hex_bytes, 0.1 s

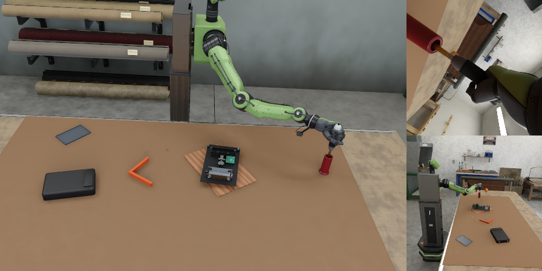R 635 968 1270, 26 4 -96, 96 3 26, 0, tips 35 64 102, 20 38 66, 6 37 66, -10 36 60. Base. Camera 1953, 3 60 80, 100 -4 0

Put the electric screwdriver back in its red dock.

86D80F8047D97FF7ECFFF800800800800800800800800800800800800800800800
